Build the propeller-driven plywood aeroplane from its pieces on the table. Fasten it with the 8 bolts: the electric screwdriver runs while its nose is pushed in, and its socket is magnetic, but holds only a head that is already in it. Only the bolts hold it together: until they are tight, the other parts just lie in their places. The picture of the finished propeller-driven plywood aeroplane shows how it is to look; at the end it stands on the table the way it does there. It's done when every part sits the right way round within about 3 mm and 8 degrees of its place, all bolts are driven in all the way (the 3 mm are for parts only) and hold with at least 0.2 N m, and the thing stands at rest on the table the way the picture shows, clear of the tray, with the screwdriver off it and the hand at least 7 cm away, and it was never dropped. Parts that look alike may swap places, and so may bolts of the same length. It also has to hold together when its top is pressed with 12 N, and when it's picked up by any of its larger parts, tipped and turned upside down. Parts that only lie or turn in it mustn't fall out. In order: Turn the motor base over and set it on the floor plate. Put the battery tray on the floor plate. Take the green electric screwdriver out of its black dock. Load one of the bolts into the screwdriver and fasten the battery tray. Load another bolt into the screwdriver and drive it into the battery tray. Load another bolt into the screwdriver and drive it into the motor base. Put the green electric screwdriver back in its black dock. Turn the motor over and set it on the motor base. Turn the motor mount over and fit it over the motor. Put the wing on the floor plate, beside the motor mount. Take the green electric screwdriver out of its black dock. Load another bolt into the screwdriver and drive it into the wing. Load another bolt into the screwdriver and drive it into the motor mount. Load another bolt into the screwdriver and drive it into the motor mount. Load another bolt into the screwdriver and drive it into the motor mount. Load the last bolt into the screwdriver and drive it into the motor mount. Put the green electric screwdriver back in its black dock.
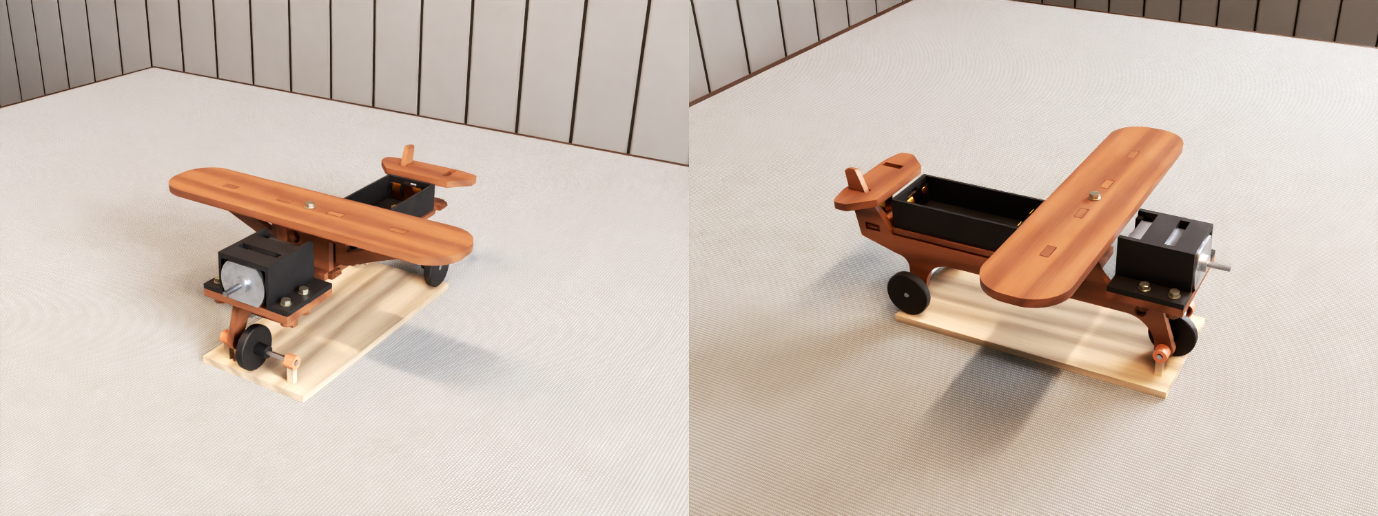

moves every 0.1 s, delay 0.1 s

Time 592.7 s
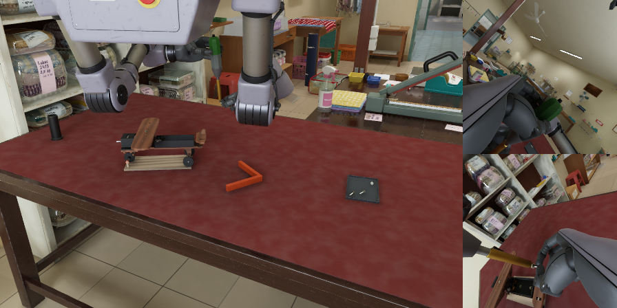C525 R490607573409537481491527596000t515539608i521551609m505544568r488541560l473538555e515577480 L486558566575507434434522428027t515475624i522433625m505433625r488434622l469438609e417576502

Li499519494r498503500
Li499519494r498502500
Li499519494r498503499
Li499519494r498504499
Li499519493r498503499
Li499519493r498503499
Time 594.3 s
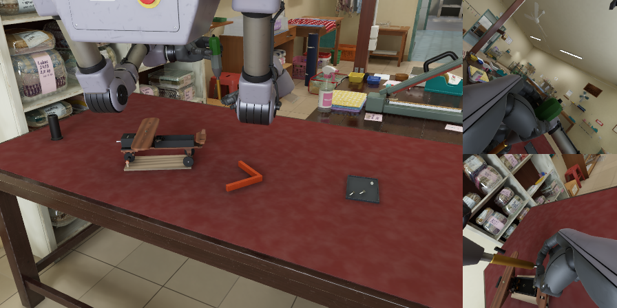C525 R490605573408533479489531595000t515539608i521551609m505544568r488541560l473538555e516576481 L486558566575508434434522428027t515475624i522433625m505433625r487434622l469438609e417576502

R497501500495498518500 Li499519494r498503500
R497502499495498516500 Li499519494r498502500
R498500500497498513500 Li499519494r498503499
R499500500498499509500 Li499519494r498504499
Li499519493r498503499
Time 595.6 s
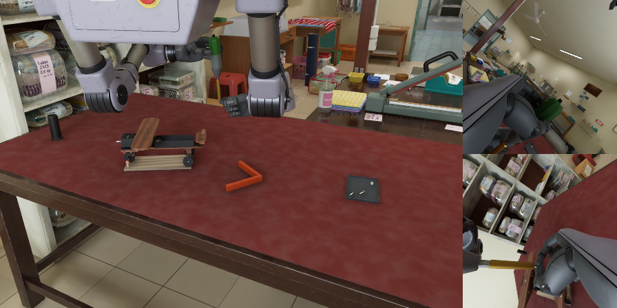C525 R489604572404501474476533591000t516539608i521551610m505544568r488541560l473538555e522574486 L486558566575508434434522428027t516475624i522433626m505433625r488434622l469438609e417576502

R500501500 Li499519494r498503500
Li499519493r498503500
Li499519493r498503499
Li499519494r498504499
Li499519494r498503499
Li499519494r498503499
Li499519494r498503499
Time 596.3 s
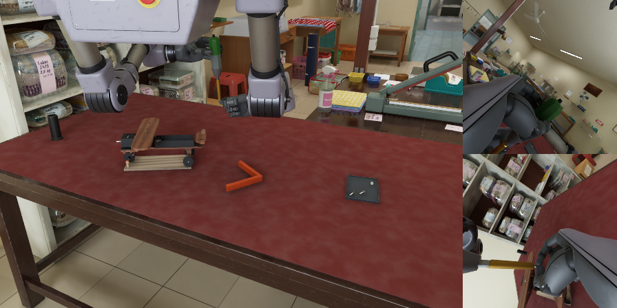C525 R489605572404501474476533591000t516539608i521551610m505544568r488541560l473538555e522574486 L486558566575508434434522428027t515476624i522433626m505433625r488434622l469438609e417576502

Li499519494r498503499
Li499519494r498503500
Li499519494r498503500
Li499519494r498503499
Li499519493r498504499
Li499519493r498504499
Li499519494r498503499
Li499519494r498503499
Li499519494r498503499
Li499519494r498503499
Li499519494r498503500
Li499519494r498503500
Li499519494r498503499
Li499519494r498504499
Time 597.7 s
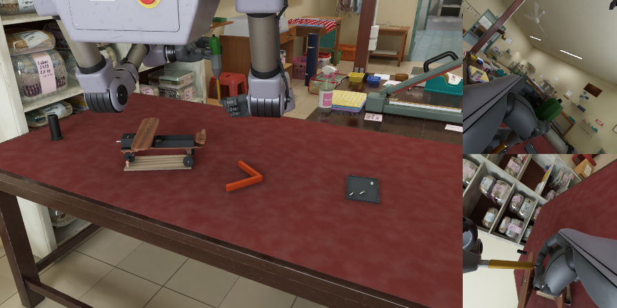C525 R489605572404502474476533591000t516539608i521551610m505544568r488541560l473538555e522574486 L486558566575508434434522428027t515476624i522433626m505433625r488434622l469438609e417576502

Li499519494r498504499
Li499519494r498503499
Li499519494r498503499
Li499519494r498503499
Li499519494r498503499
Li499519494r498503499
Rt501503499 Li499519494r498503500
Li499519494r498502500
Li499519494r498503499
Li499519493r498504499
Li499519493r498503499
Li499519494r498503499
Li499519494r498503499
Li499519494r498503500
Li499519494r498503500
Li499519494r498503499
Li499519494r498504499
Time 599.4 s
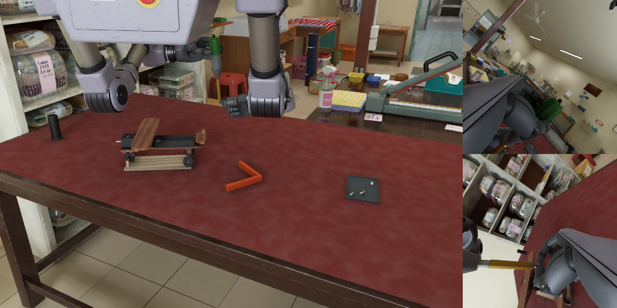C525 R489605572404502474476533591000t516539608i521551610m505544568r488541560l473538555e522574486 L486558566575508434434522428027t515476624i522433626m505433625r488434622l469438609e417576502

Li499519494r498504499
Li499519494r498503499
Li499519494r498503499
Li499519494r498503499
Li499519494r498503499
Li499519494r498503499
Li499519494r498503500
Li499519494r498503500
Li499519494r498503499
Li499519494r498504499
Li499519494r498504499
Li499519494r498503499
Li499519494r498503499
Li499519494r498503499
Li499519494r498503499
Rt500503499 Li499519494r498503499
Li499519494r498503499
Li499519494m500509497r498503500
Li499519494r498502500
Li499519493r498503499
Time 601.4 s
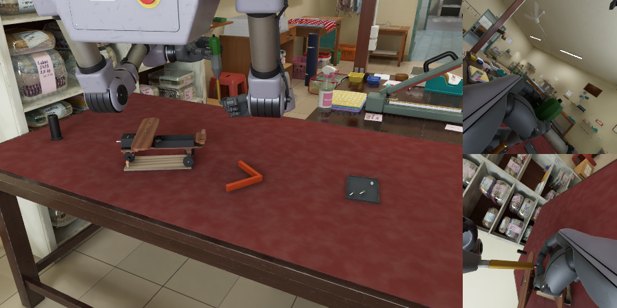C525 R489605572404502474476533591000t515539608i521551610m505544568r488541560l473538555e522574486 L486558566575507434434522428027t515475624i522433626m505433625r488434622l469438609e417576502

Li499519493r498504499
Li499519493r498503499
Li499519494r498503499
Li499519494r498503499
Li499519494r498503500
Li499519493r498503500
Li499519493r498503499
Li499519493r498504499
